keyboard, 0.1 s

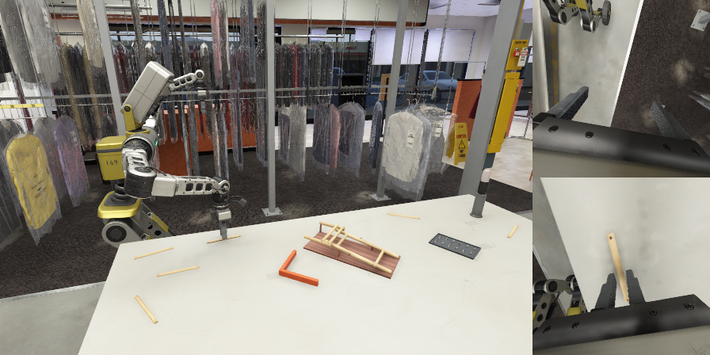R -181 603 1025, 0 100 1, 36 1 -93, 19. L -391 214 1831, 0 100 0, -27 0 96, 110. Base. Camera 630, -1 34 94, 100 2 0

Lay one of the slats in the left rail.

R> f3
